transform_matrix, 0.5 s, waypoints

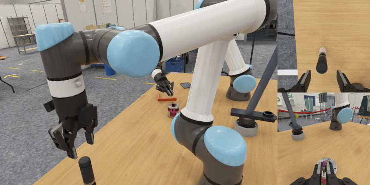R 418 -61 132, -71 58 -40, 64 77 -1, 8. L 386 667 283, 1 0 -100, 0 -100 0, 56. Camera 34 938 586, 48 -79 -38, -87 -49 -8
right matrix: -0.303 0.638 -0.708 0.418 0.264 0.770 0.580 -0.061 0.916 -0.011 -0.402 0.132; gripper: 0.008
left matrix: 1.000 0.000 0.008 0.386 0.000 -1.000 -0.002 0.667 0.008 0.002 -1.000 0.283; gripper: 0.056

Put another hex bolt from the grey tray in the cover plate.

right matrix: -0.282 0.639 -0.716 0.417 0.219 0.769 0.600 -0.017 0.934 0.012 -0.356 0.113; gripper: 0.006
left matrix: 1.000 0.000 0.009 0.386 0.000 -1.000 -0.003 0.668 0.008 0.003 -1.000 0.283
